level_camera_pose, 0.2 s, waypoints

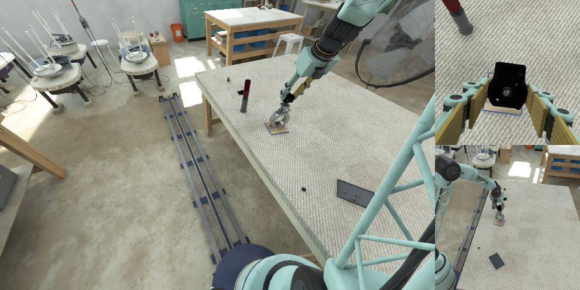R 377 440 707, -6 94 33, 98 0 18, 61. Base. Head 12 50. Camera 675, 0 77 64, 100 0 0
R594610427494594533598500518061 B500500500 E500500

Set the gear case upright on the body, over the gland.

R594611427494594534598500518051
